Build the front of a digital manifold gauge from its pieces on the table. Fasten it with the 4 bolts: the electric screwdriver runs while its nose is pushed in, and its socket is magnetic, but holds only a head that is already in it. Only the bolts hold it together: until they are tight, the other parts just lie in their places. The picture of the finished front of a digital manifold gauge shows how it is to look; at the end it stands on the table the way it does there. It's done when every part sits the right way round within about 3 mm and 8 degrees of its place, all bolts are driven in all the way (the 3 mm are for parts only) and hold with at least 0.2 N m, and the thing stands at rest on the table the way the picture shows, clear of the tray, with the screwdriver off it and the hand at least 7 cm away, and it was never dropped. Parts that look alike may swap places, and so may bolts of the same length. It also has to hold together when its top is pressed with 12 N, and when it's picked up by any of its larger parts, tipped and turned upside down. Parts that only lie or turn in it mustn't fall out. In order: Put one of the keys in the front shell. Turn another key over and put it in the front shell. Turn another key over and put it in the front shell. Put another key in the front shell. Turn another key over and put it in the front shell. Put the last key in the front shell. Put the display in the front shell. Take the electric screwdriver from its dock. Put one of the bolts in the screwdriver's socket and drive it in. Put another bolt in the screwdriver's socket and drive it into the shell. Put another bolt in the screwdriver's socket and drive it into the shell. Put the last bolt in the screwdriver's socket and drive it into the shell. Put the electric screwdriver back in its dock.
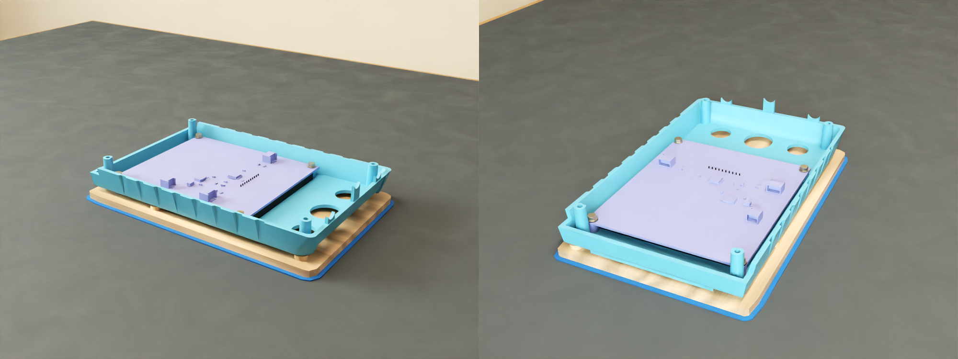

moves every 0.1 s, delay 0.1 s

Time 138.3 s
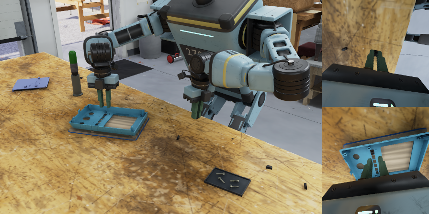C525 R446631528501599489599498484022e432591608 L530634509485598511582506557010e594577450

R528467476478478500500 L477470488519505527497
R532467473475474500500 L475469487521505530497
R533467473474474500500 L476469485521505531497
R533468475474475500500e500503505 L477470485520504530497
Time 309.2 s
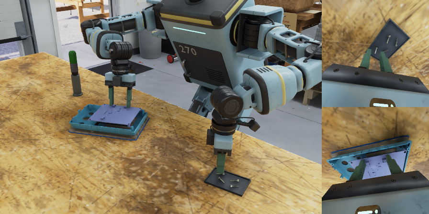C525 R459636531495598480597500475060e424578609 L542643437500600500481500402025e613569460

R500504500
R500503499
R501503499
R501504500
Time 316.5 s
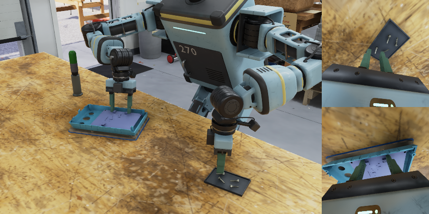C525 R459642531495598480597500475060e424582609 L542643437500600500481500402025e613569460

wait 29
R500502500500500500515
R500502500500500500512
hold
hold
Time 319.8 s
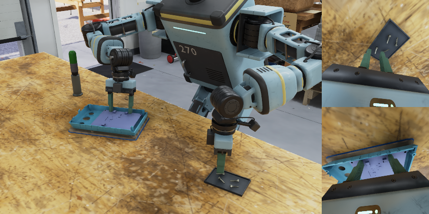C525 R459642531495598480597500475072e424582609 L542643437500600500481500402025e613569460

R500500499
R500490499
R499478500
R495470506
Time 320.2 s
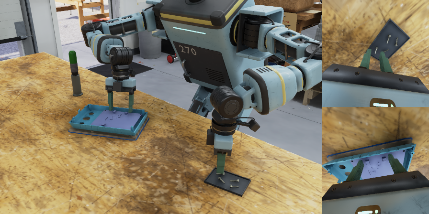C525 R459636531495598480597500476072e424580609 L542643437500600500481500402025e613569460

R488468513501500500503
R481470520502500500500
R475473527503501499495e493481530
R471474532503501499500
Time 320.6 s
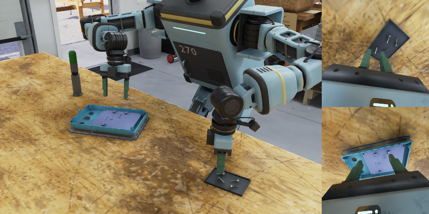C525 R451625539495598482597500475070e421572619 L542643437500600500481500402025e613569460

R469474535504500499500
R468476536504500499500
R468476536504501499497
R468476535504501499507
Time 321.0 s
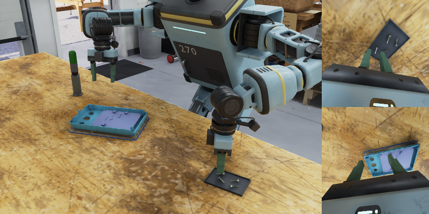C525 R438614555497599487597500474067e420567636 L542643437500600500481500402025e613569460

R467476535504501499500e504487534
R467476536503500499500
R467477536503500500500
R467477536504501500500
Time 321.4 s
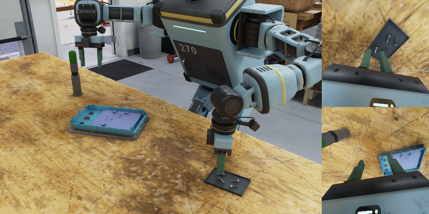C525 R423603570498600492597500474067e422562651 L542643437500600500481500402025e613568460

R467475535504501499496
R467476535504501499500
R468477534504501499500
R470481532
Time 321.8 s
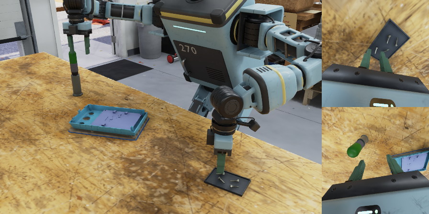C525 R408592587500600497596500472063e425560659 L542643437500600500481500402025e613568460

R473487529503500500500
R482501519
R492511508
R498511502
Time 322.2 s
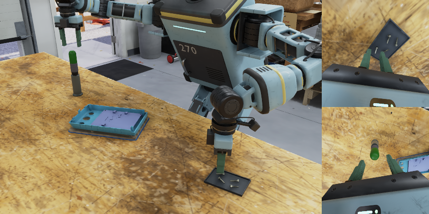C525 R401592594500600500596500473063e426561663 L542643437500600500481500402025e613568460

hold
hold
hold
hold
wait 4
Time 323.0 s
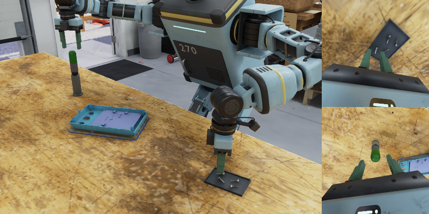C525 R401593594500600500596500473063e427561664 L542643437500600500481500402025e613568460

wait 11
R500503500
R500511500
R500520500500500500497
R499527500500500500507
R499530500
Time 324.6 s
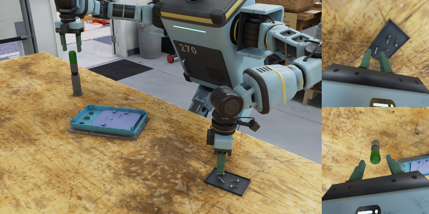C525 R401599594499600500596500473060e427563665 L542643437500600500481500402025e613568460

R500530500
R500528500500500500492
R501522500
R501515500500500500494
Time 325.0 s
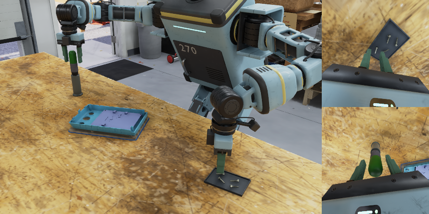C525 R401612594500600500596500473052e428566666 L542643437500600500481500402025e613568460

R500509500
R500506500
R500503500
hold
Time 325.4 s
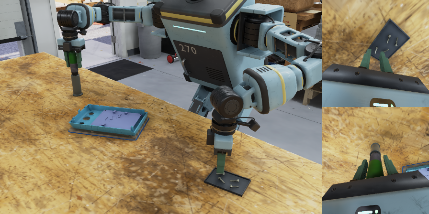C525 R401615594500600500596500473046e428567666 L542643437500600500481500402025e613568460

R500500500500500500460
R500500500500500500460
R500500500500500500490
R500500500500500500490
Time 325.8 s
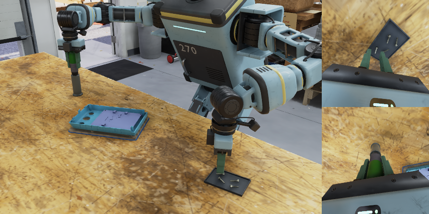C525 R401615594500600500596500473034e428567666 L542643437500600500481500402025e613568460

R500500500500500500490
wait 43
L500501500500500500484
L499503499500499500500
L498504499
L499505500500499500500
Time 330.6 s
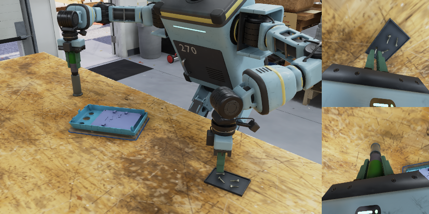C525 R401615594500600500596500473034e428567666 L541644437500600500482500402008e612568460

L500505500
L500505499
L499505500
L500505500
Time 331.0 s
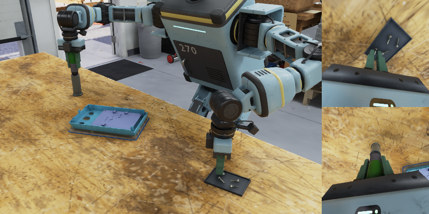C525 R401615594500600500596500473034e428567666 L541646437500600500483500402008e611569460

L500505500
L500505500
L499505500
L500505500
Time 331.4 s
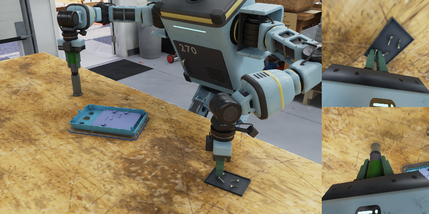C525 R401615594500600500596500473034e428567666 L541648437500600500483500402008e611570459

L500500500
hold
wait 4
L500500500500500500491
hold
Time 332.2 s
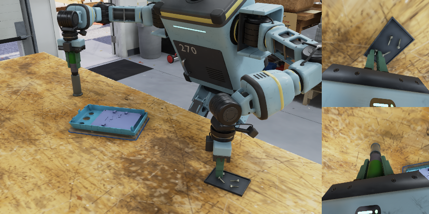C525 R401615594500600500596500473034e428567666 L541648437500600500482500402008e611570459

hold
hold
hold
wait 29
R500492500 L499493501500501500500
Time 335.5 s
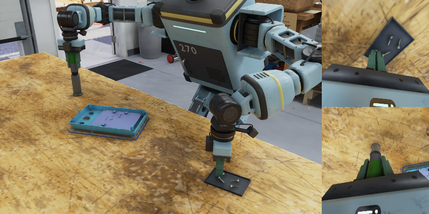C525 R401615594500600500596500473034e428567666 L541648437500600500482500402003e611570459

R500481500 L498481501500503501500
R500470500 L492477504498511504500
R501464500 L485483508497522508500
R500461499 L479489511496529511500
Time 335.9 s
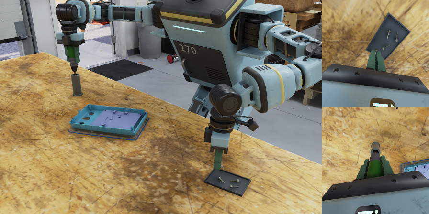C525 R401604594500600500596500473034e427565665 L537640439494600498466496406003e613568460

R500462499 L478493513495533512500
R500463499 L476494514494535513500
R501462499500499500500 L475494515494536513500e503499501
R506467490499492500500 L475495516494537513500
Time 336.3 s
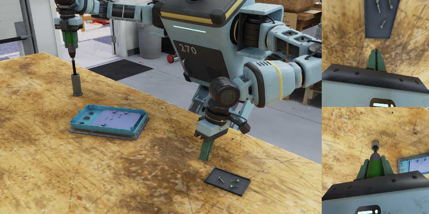C525 R402586594500600500597500474034e426561662 L526637446472596499422477442003e615568461

R513475476497482499500 L474495517493539514500
R520486464496473498500e493492476 L474496518492539514500
R523495457495467498500e494489475 L473495517490538515500
R525501454494464498500 L473496517488537515500e496506499
